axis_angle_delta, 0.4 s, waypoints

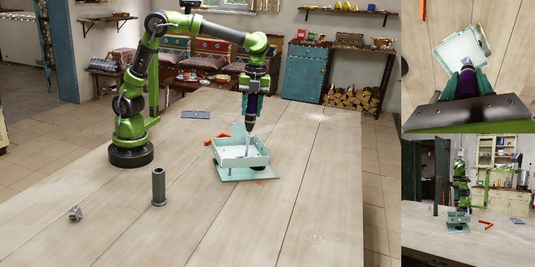R 419 100 994, 0 -1 -100, 96 28 0, 37. Camera 668 -895 1361, -36 84 -41, 91 41 4

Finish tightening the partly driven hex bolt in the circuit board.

position: 0.1 0.0 -0.5; rotation: -0.78 -0.62 0.02 0.5; gripper: 0.0
